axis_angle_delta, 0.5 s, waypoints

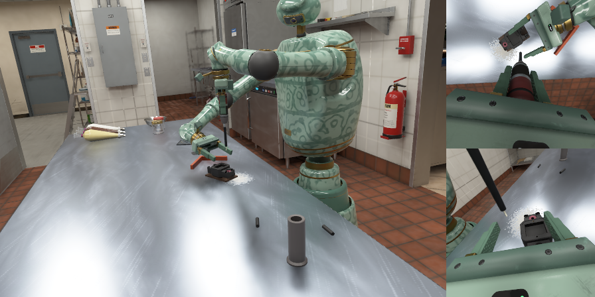R 464 26 82, -46 83 -31, 88 48 -1, 84. L 441 26 261, 1 0 -100, -29 -96 0, 34. Base. Camera 785 1241 480, -25 -93 -28, -96 28 -8

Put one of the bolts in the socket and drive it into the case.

right position: 1.7 1.9 -4.6; rotation: -0.87 -0.48 -0.03 10.4; gripper: 7.9
left position: 2.5 7.1 -2.5; rotation: -0.60 0.78 -0.15 0.1; gripper: 2.4
